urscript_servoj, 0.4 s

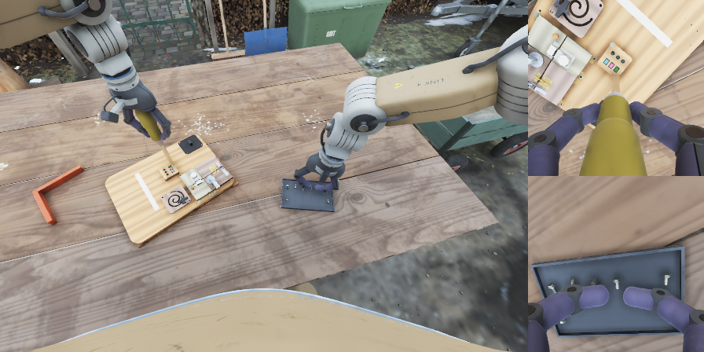R joints 95 12 -127 87 -47 5 -88, 414 -139 17, 3 11 -99, -28 -95 -12, 12, tips 0 -14 130, 0 14 131. L joints 101 22 -104 61 -85 12 28, 493 279 155, 0 0 -100, 19 98 0, 22, tips 0 19 145, 0 -20 146. Torso joints 481. Base. Head 0 57. Camera 94 0 576, 54 0 -84, 0 -100 0
servoj([1.6627, 0.2079, -2.2167, 1.5170, -0.8180, 0.0899, -1.5274]) # right
rq_move(232) # right
set_thumb([0.000, -0.014, 0.130]) # right
set_index([0.000, 0.014, 0.131]) # right
servoj([1.7616, 0.3833, -1.8200, 1.0653, -1.4754, 0.2125, 0.4834]) # left
rq_move(211) # left
set_thumb([0.000, 0.019, 0.145]) # left
set_index([0.000, -0.020, 0.146]) # left
set_torso([0.481])
set_base([0.000, 0.000, 0.0000])
set_head([-0.0012, 0.9946])

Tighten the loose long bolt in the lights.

servoj([1.6658, 0.2111, -2.2148, 1.5303, -0.8191, 0.0810, -1.5210]) # right
rq_move(233) # right
set_thumb([0.000, -0.014, 0.131]) # right
servoj([1.9013, 0.4318, -1.9314, 1.2490, -1.4324, 0.3194, 0.6003]) # left
rq_move(242) # left
set_thumb([0.000, -0.012, 0.130]) # left
set_index([0.000, 0.024, 0.120]) # left
set_base([0.000, 0.000, -0.0005])
